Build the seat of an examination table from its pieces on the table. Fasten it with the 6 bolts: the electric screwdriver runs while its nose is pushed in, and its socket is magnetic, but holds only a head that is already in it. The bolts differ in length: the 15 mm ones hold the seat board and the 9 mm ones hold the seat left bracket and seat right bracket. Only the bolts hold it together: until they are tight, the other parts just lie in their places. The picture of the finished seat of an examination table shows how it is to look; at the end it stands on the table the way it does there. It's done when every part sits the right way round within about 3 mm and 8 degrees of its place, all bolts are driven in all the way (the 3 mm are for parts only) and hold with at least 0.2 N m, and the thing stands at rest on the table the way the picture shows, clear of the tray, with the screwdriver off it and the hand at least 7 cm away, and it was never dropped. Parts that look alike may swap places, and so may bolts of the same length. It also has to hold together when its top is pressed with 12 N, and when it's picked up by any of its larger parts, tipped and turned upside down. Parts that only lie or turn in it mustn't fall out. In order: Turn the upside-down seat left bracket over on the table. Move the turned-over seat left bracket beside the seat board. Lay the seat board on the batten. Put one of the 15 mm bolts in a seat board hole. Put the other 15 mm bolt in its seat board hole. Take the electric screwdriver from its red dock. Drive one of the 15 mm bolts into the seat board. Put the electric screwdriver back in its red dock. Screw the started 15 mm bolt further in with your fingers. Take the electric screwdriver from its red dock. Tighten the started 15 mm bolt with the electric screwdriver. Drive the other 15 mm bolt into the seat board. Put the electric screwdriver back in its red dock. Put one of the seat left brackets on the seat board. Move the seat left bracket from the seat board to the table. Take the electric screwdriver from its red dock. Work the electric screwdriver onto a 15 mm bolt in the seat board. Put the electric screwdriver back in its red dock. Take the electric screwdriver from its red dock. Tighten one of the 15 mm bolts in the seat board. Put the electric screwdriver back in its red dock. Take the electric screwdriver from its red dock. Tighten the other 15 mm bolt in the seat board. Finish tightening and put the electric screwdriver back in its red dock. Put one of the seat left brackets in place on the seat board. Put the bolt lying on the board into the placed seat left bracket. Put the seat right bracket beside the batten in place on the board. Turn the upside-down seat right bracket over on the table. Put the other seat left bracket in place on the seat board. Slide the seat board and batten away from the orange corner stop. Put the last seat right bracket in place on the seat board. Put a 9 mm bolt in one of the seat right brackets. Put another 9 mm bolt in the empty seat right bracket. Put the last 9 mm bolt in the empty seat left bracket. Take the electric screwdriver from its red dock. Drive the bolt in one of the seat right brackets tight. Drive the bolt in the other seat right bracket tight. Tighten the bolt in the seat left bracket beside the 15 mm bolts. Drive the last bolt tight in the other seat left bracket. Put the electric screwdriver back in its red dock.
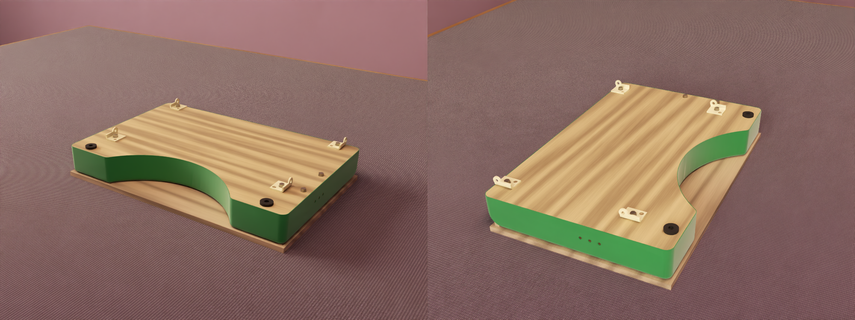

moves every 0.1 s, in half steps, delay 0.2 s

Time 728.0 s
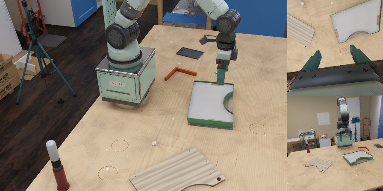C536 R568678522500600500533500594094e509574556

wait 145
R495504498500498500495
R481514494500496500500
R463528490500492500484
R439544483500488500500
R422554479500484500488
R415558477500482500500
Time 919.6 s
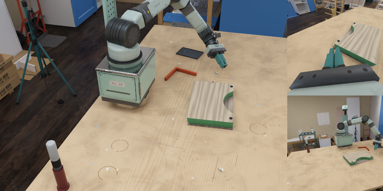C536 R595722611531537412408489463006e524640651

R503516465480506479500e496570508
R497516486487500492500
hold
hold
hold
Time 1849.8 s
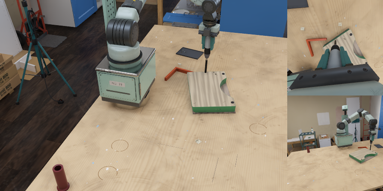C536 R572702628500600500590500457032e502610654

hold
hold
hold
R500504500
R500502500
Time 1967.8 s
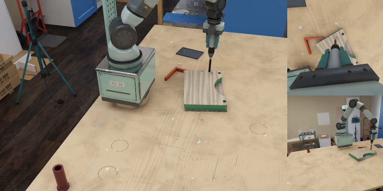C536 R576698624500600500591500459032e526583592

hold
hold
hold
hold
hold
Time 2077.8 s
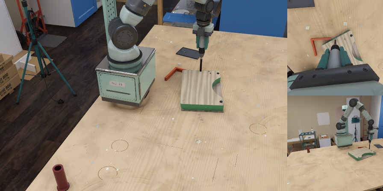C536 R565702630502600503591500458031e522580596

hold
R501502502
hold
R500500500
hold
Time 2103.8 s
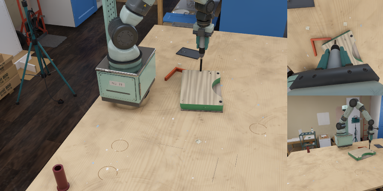C536 R565702630502600503591500458032e522581597

hold
hold
hold
hold
hold
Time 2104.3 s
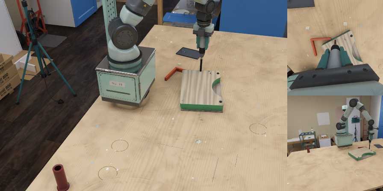C536 R565702630501600503591500458032e522581597

hold
hold
hold
hold
hold
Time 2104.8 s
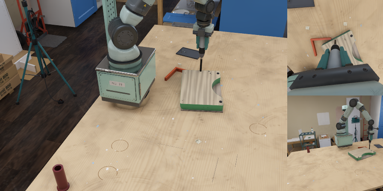C536 R565702630501600503591500458031e522581597

hold
hold
hold
hold
hold
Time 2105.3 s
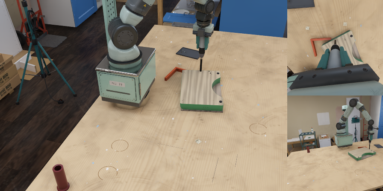C536 R565702630502600503591500458031e522581597

hold
R500506500
R500504500
R500502500
hold
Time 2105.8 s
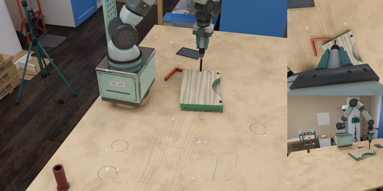C536 R565702630502600503591500459032e522581597

hold
hold
hold
hold
hold
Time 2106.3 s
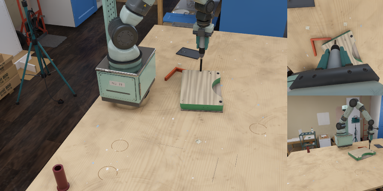C536 R565702630502600503591500458032e522581597

hold
hold
hold
hold
hold
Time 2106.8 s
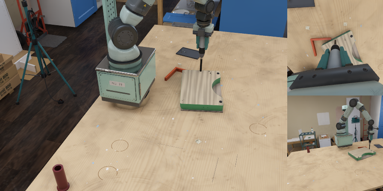C536 R565702630502600503591500459032e522581597

hold
hold
hold
hold
hold
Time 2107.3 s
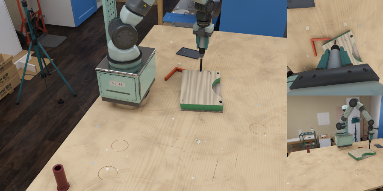C536 R565702630502600503591500458032e522581597

hold
hold
hold
hold
hold
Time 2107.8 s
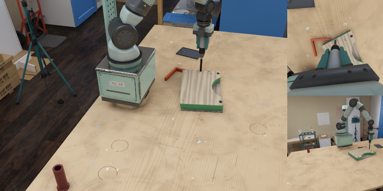C536 R565702630502600503591500458032e522581597

hold
hold
hold
hold
hold
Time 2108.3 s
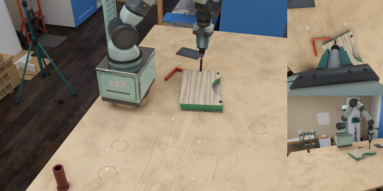C536 R565702630502600503591500458031e522581597

R500502500
hold
hold
hold
hold
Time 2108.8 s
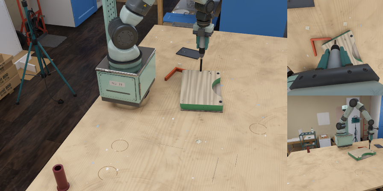C536 R565702630502600503591500458032e522581597

hold
hold
hold
hold
hold
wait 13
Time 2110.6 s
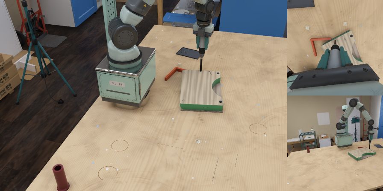C536 R565702630502600503591500458032e522581597

hold
hold
hold
hold
hold
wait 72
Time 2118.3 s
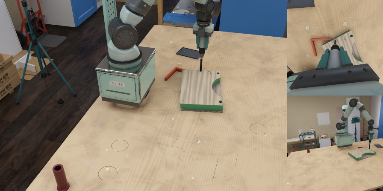C536 R565702630502600503591500458032e522581597

hold
hold
hold
hold
hold
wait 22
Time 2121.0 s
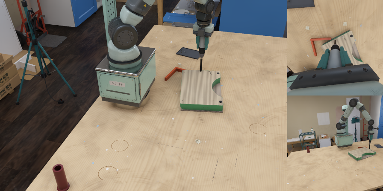C536 R565702630502600503591500458032e522581597

hold
hold
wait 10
R500504500
R500506500
hold
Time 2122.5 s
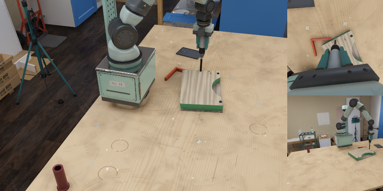C536 R565702630502600503591500458032e522581597

hold
hold
hold
hold
hold
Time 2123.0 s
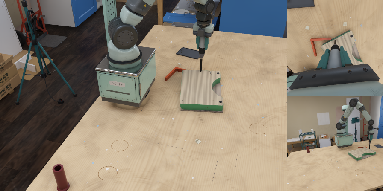C536 R565702630502600503591500458032e522581597

hold
hold
R498506501
R500504500
hold
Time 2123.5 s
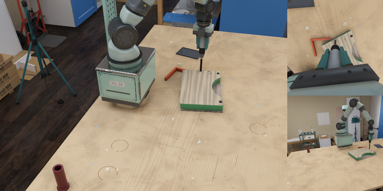C536 R565702630502600503591500458032e522581597

hold
hold
hold
hold
hold
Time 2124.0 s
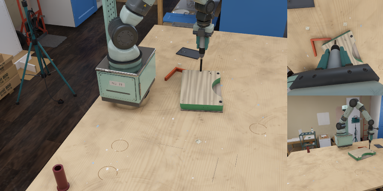C536 R565702630502600503591500458032e522581597

hold
hold
hold
hold
hold
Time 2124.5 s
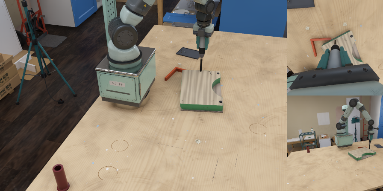C536 R565702630502600503591500458032e522581597

hold
hold
hold
hold
hold
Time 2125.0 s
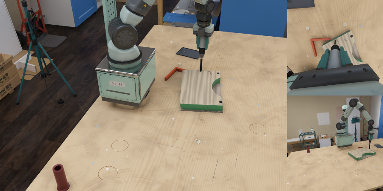C536 R565702630502600503591500458032e522581597

hold
hold
hold
hold
hold
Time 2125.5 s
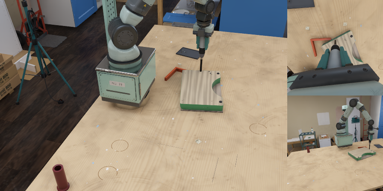C536 R565702630502600503591500458032e522581597

hold
hold
hold
hold
hold
